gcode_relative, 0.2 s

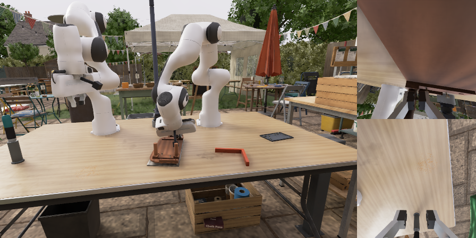R 520 -329 271, 0 0 -100, 96 -28 0, 30. L 373 87 47, -54 26 -80, -25 -96 -15, 6. Camera 1301 -38 380, -96 13 -25, 14 99 -3

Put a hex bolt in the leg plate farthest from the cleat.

T2 G91 G1 X-0.3 Y0.2 Z-0.3 A0.0 B0.0 C0.0 S21.1
